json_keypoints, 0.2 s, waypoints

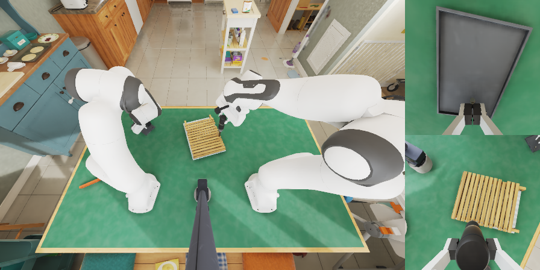R 382 -122 1024, -23 41 -89, 87 50 1, 36. L 484 430 789, 0 0 -100, 90 -44 0, 2. Head 0 60. Camera -93 0 1656, 50 0 -87, 0 -100 0
{"right": {"points": [408.9, -170.5, 1130.4, 357.2, -135.8, 1024.0, 405.9, -107.8, 1024.3]}, "left": {"points": [484.6, 430.1, 909.4, 494.0, 425.7, 789.3, 474.5, 435.1, 789.4]}, "head": [-0.001, 1.048]}

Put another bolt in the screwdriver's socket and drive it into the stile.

{"right": {"points": [408.4, -170.6, 1127.7, 361.2, -133.2, 1021.4, 401.2, -110.2, 1021.7]}, "left": {"points": [484.4, 430.1, 909.4, 493.5, 425.9, 789.4, 475.1, 434.8, 789.4]}, "head": [-0.015, 1.059]}
